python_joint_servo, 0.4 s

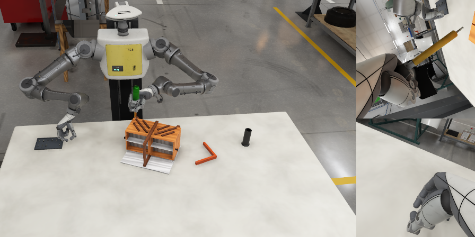R joints 34 62 -51 133 32 -107 153, 559 -325 55, 34 22 -92, 18 -97 -17, 1, tips 18 38 122, 19 63 124, 7 47 80, -11 43 71. L joints 56 52 -41 106 -103 27 103, 672 27 308, 92 -31 -25, 31 95 -7, 0, tips 22 -64 115, 22 -41 73, 6 -39 73, -10 -36 67. Torso joints 633. Base. Camera 2077 -5 1333, -78 15 -60, 15 99 5
right.servo_j([0.592, 1.078, -0.890, 2.314, 0.566, -1.873, 2.672])
right.gripper.move(0.001)
right.move_thumb(0.018, 0.038, 0.122)
right.move_index(0.019, 0.063, 0.124)
right.move_middle(0.007, 0.047, 0.080)
right.move_ring(-0.011, 0.043, 0.071)
left.servo_j([0.982, 0.909, -0.714, 1.841, -1.790, 0.470, 1.796])
left.gripper.move(0.000)
left.move_thumb(0.022, -0.064, 0.115)
left.move_index(0.022, -0.041, 0.073)
left.move_middle(0.006, -0.039, 0.073)
left.move_ring(-0.010, -0.036, 0.067)
torso.move(0.633)
base.move(0.000, 0.000, 0.000)

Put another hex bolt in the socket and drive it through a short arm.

right.servo_j([0.556, 1.123, -0.907, 2.304, 0.657, -1.972, 2.679])
right.move_middle(0.007, 0.047, 0.079)
left.servo_j([0.743, 0.999, -0.625, 1.995, -1.419, 0.377, 1.161])
left.move_thumb(0.025, -0.071, 0.110)
left.move_index(0.022, -0.049, 0.060)
left.move_middle(0.005, -0.049, 0.061)
left.move_ring(-0.012, -0.046, 0.058)
